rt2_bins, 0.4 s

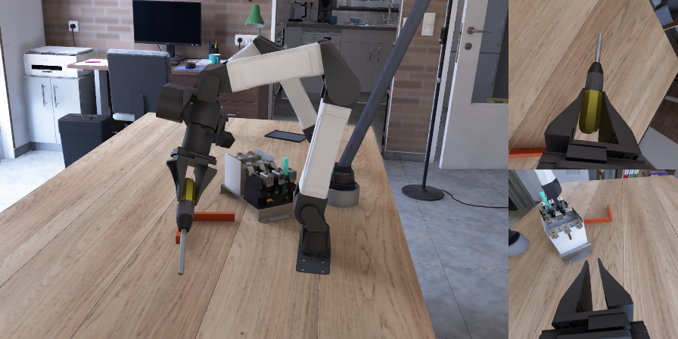R 370 -110 891, -21 88 -43, 96 27 9, 17. L 305 440 920, 15 46 -88, 87 36 34, 30. Camera 65 1336 1302, 12 -94 -33, -99 -14 3

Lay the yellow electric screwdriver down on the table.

0 128 128 128 128 128 128 196 99 166 94 130 186 120 187
